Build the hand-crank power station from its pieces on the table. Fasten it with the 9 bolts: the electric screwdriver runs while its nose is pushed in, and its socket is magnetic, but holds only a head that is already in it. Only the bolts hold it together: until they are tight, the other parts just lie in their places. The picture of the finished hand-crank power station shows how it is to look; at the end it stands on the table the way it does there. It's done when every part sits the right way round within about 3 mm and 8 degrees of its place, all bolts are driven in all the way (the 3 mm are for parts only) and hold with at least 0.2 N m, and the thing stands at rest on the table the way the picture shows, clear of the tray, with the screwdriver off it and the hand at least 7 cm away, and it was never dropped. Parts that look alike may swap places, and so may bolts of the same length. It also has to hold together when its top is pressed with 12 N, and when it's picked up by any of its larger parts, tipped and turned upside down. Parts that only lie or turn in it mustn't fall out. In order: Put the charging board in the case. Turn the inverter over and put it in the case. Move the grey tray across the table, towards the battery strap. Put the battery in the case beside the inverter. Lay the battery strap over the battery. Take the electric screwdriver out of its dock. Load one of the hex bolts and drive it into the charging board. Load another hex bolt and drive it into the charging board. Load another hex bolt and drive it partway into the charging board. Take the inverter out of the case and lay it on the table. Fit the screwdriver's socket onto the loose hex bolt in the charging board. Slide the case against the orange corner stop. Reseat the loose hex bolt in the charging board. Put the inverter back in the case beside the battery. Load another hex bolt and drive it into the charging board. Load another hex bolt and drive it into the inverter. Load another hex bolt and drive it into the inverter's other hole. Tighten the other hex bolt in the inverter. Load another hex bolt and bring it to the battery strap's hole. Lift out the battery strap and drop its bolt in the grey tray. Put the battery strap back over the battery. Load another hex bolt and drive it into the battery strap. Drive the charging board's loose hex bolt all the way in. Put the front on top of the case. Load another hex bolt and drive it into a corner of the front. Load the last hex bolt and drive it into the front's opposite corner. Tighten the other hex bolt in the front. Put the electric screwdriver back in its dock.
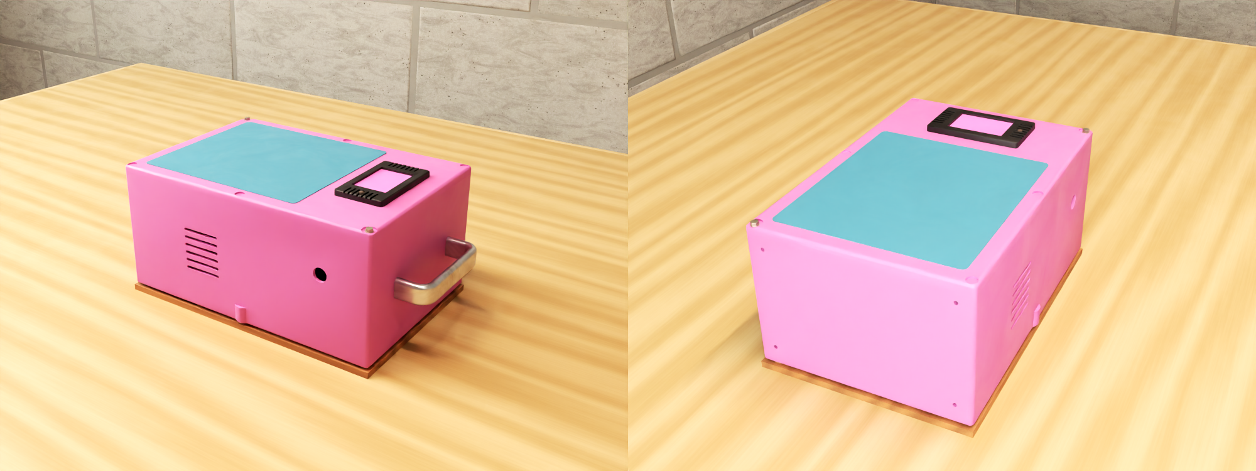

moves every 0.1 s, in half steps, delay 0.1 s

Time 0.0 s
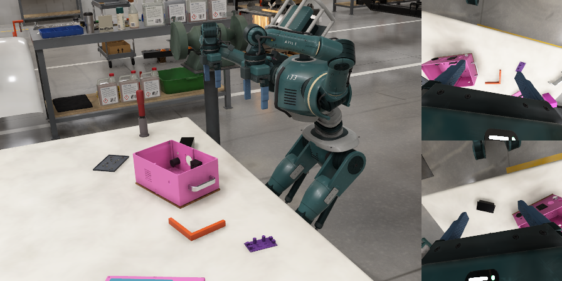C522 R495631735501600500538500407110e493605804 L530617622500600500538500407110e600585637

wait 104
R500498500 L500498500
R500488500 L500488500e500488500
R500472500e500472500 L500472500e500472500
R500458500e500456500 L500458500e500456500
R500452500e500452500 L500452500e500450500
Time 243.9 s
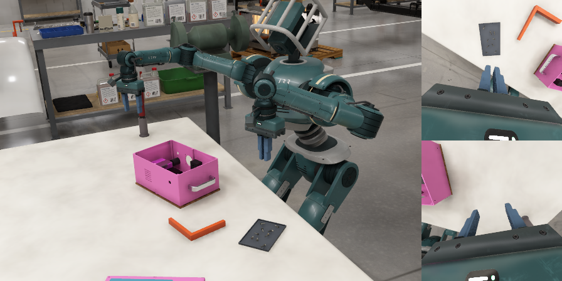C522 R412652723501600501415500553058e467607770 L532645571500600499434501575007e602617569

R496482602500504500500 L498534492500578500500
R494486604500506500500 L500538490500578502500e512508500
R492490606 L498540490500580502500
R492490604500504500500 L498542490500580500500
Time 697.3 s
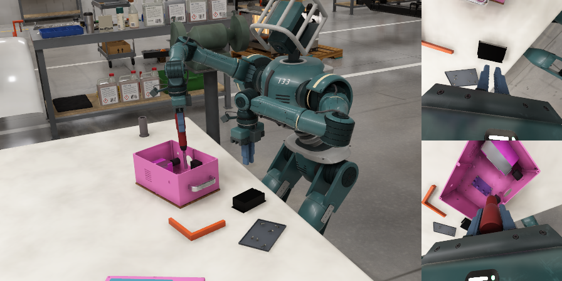C522 R465652656503600498488502599034e467594733 L522666613500600501574500567012e583623570

R502524502
R500514500
R498506500
R500502500
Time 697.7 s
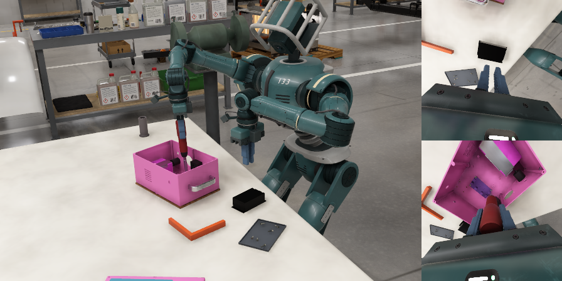C522 R465658656503600498488502599034e466596733 L522666613500600500574500567012e583623570

hold
hold
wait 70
R498498498
R498500498
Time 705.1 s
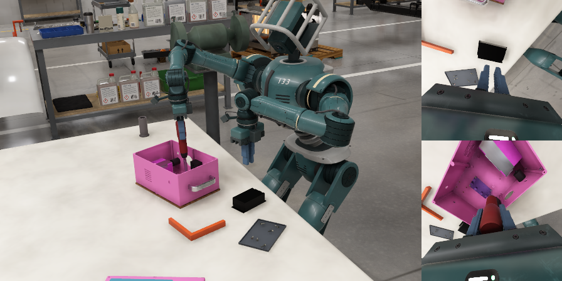C522 R465658656503600498488502599034e466596733 L522666613500600500574500567012e583623570

R498502498
R498502498
R500502498
R500502500
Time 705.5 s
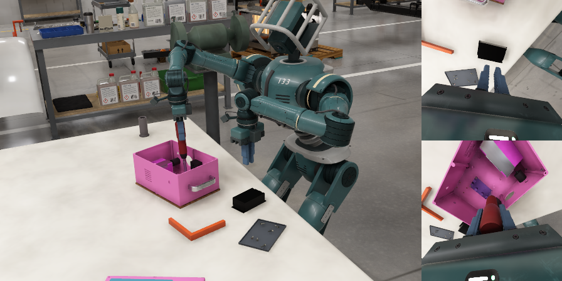C522 R465659656503600498488502599034e466596732 L522666613500600500574500567012e583623570

R500502500
hold
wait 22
R502500502
hold
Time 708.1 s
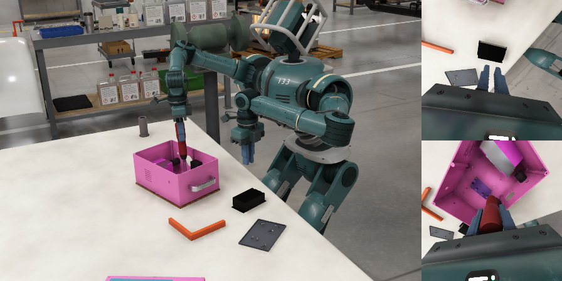C522 R465659656503600498488502599034e466597732 L522666613500600500574500567012e583623570

R500502502
hold
hold
R500500500
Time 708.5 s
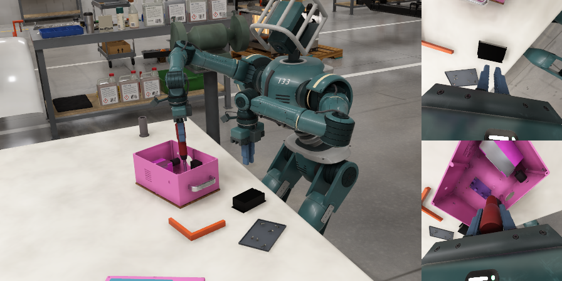C522 R465660656503600498488503599034e466597732 L522666613500600500574500567012e583623570

hold
R500502500
hold
R500498500
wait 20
R500500500498488502500
R500500502498478502500
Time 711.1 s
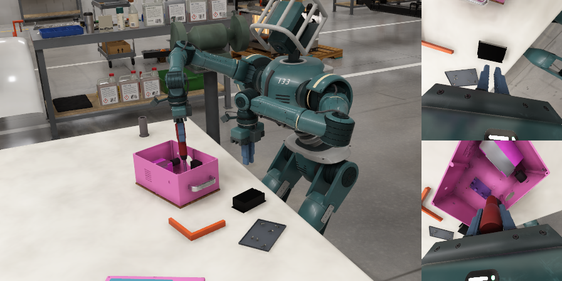C522 R465660656503600498487503599034e466597732 L522665613500600500574500567012e583623570

R500502500498470502500
R500502500498468502500
R500502500498466502500
R500502500498466500500
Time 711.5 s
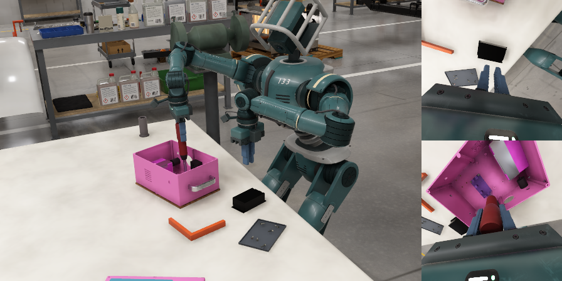C522 R465660656503600497466504594034e465598733 L522665613499600500574500567012e583623570

R498502500498468500500
R500502500498468502500
R500502500498468502500
R500502498498466502500
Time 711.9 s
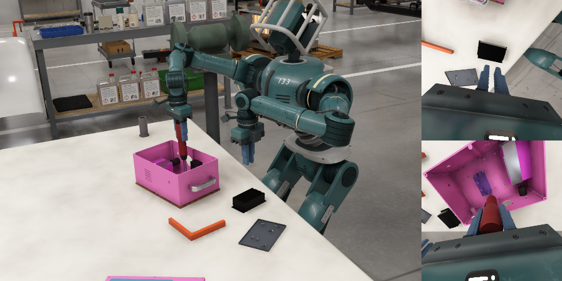C522 R465660656503600497444504583034e465600733 L522665613499600500574500567012e583623570

R498502498498466500500
R500502500498468500500
R500502500498468502500
R500502498498468502500
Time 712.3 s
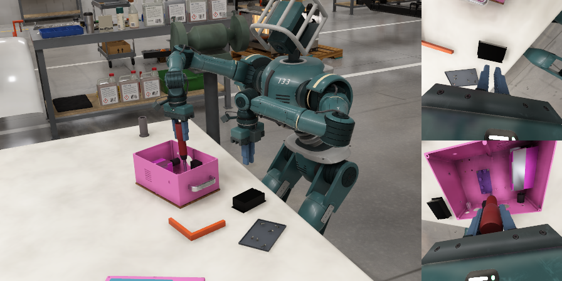C522 R465660656504600497426505567034e464601733 L522665613500600500574500567012e583623570

R500502498498466500500
R498502500496468500500
R500502500496472500500
R500502498498476500500
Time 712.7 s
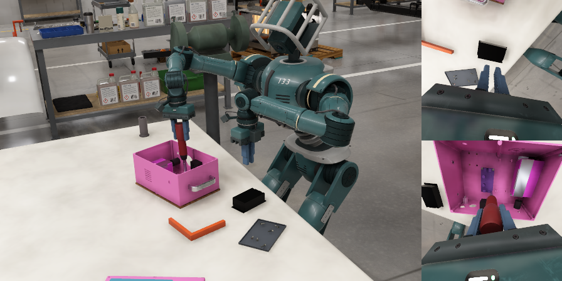C522 R465660656504600496412505547034e464603734 L522665613499600500574500567012e583623570

R500498498498486500500
hold
hold
hold
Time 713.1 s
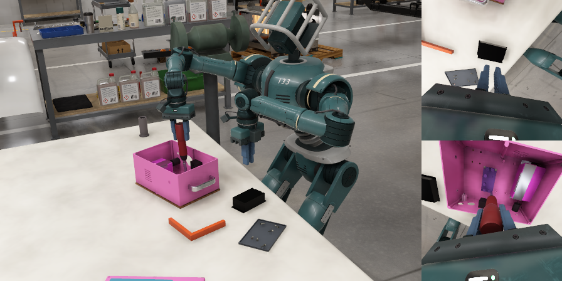C522 R465660656504600496408505540034e463603734 L522665613500600500574500567012e583623570

hold
hold
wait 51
R500498498498494500500
R500498498496456502500e500500502
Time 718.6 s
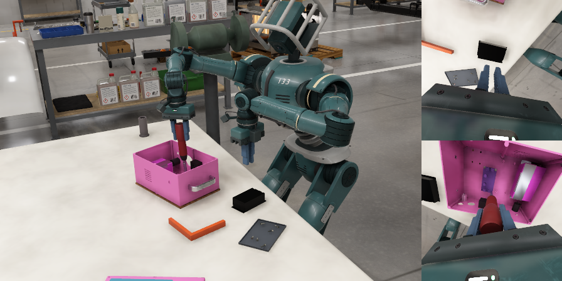C522 R465660656504600496408505540034e463603734 L522665613500600500574500567012e583623570

R502498498496410504500
R502498500494388504500
R500498500494382504500
R500498500494380504500
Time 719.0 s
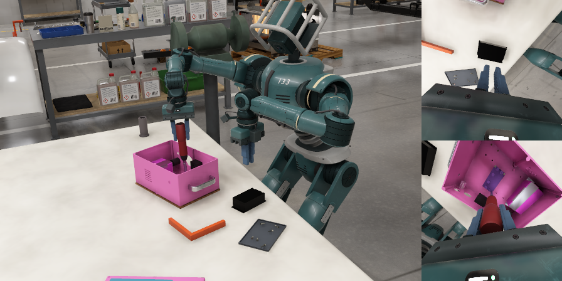C522 R466660656504600496401504487034e463605733 L522666613500600501574500567012e583623570

R500498500494382504500e496512500
R500498500494382504500
R500500500494382504500
R500500500496380504500
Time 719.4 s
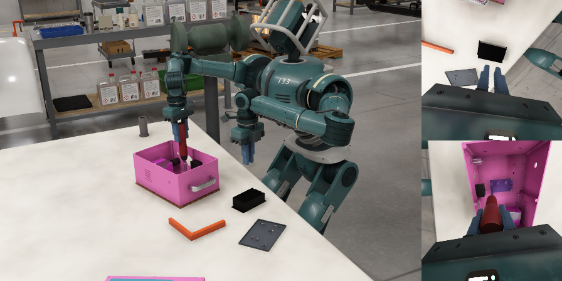C522 R466660657505600496446499416034e462608734 L522665613499600500574500567012e583622570

R500500500496380506500
R502500500496382506500e500508500
R500498500496388504500
R500498500496424502500
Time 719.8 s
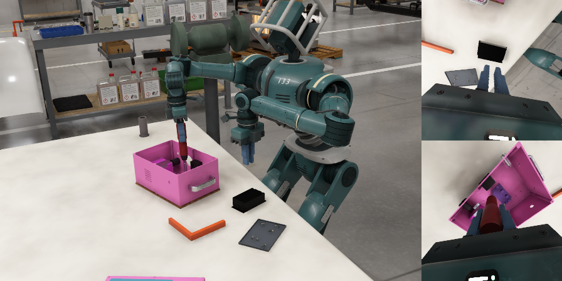C522 R466660657505600496530495405034e462611733 L522666613500600500574500567012e583623570

R500498500498470502500
hold
hold
hold
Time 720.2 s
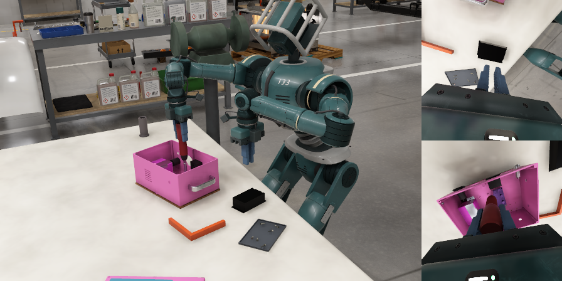C522 R465660657505600497560494420034e462612733 L522665613499600500574500568012e583623570

hold
hold
hold
hold
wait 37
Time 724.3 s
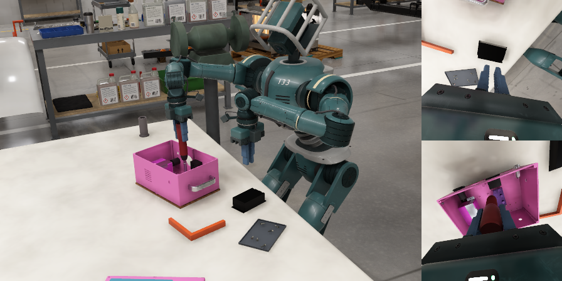C522 R465660657505600497559494420034e462612733 L522665613500600500574500567012e583623570

hold
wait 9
R500498500500504500500
R500498500500508500500
R500498500500512500500
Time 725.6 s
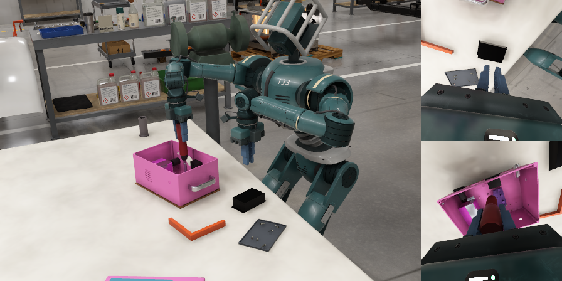C522 R465660657505600497558494419034e462612733 L522665613500600500574500567012e583623570

R500498500500514500500
R500498500500516500500
R500498500500514500500
R500500500500514500500
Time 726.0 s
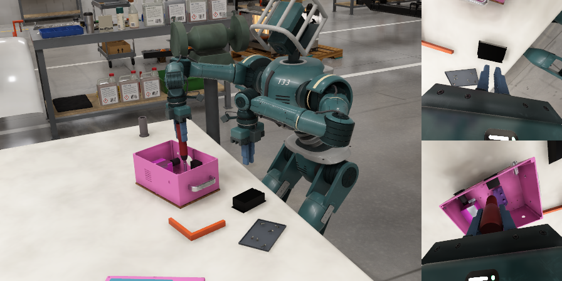C522 R466660657505600496549494413034e462612733 L522665613500600500574500567012e583623570

R500500500500514500500
R500500500500514500500
R500500500500514500500
R500500502500514500500
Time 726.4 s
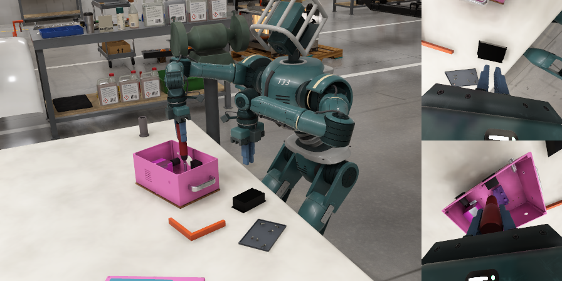C522 R466660657505600496540495409034e462612733 L522665613500600500574500567012e583623570

R500500502500514500500
R500500500500514500500
R500500500500514500500
R500500500500514500500
